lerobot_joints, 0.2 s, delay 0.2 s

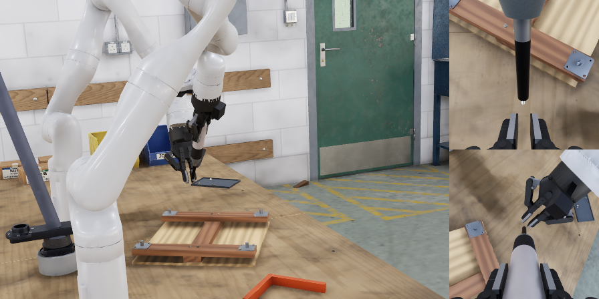R joints 2 37 -60 92 14 40 74, 412 126 273, 0 57 -82, 75 54 37, 32. L joints -24 28 -15 121 -29 41 124, 412 271 118, 0 -45 -90, -100 0 0, 12. Camera -75 -1509 584, 31 93 -21, 94 -33 -5
{"right_j1.pos": 2.1, "right_j2.pos": 36.9, "right_j3.pos": -60.0, "right_j4.pos": 91.9, "right_j5.pos": 13.9, "right_j6.pos": 39.7, "right_j7.pos": 74.2, "right_grip.pos": 37, "left_j1.pos": -24.2, "left_j2.pos": 28.2, "left_j3.pos": -15.4, "left_j4.pos": 120.5, "left_j5.pos": -29.4, "left_j6.pos": 40.7, "left_j7.pos": 124.3, "left_grip.pos": 14}

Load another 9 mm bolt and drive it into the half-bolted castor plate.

{"right_j1.pos": 15.7, "right_j2.pos": 33.0, "right_j3.pos": -51.0, "right_j4.pos": 85.1, "right_j5.pos": 14.9, "right_j6.pos": 51.6, "right_j7.pos": 59.1, "right_grip.pos": 0, "left_j1.pos": -26.1, "left_j2.pos": 28.0, "left_j3.pos": -13.8, "left_j4.pos": 117.5, "left_j5.pos": -25.4, "left_j6.pos": 43.2, "left_j7.pos": 126.3, "left_grip.pos": 14}
